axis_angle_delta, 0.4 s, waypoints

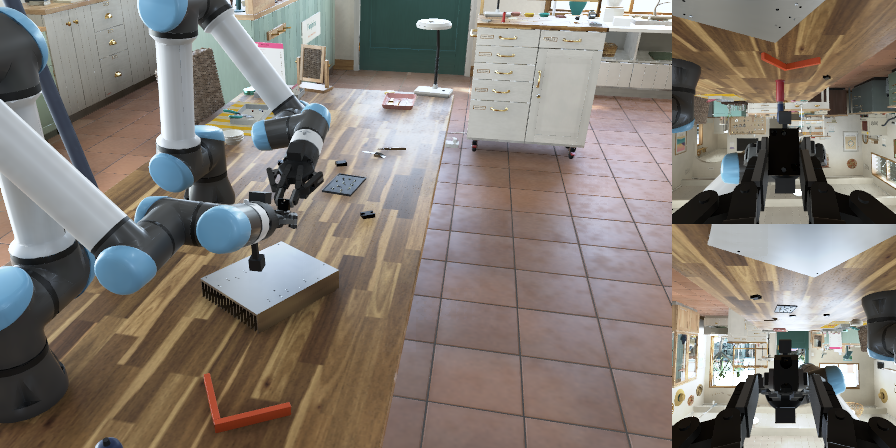R 433 -63 228, 0 93 -36, -100 0 -1, 41. L 430 28 231, 1 -94 -34, 100 0 1, 24. Camera 802 -1122 781, -20 87 -46, 97 22 0

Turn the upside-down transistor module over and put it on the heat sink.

right position: 0.0 3.9 -1.0; rotation: 0.65 0.02 -0.76 1.2
left position: 0.0 0.0 0.0; rotation: -0.32 -0.33 0.89 0.1; gripper: 1.4
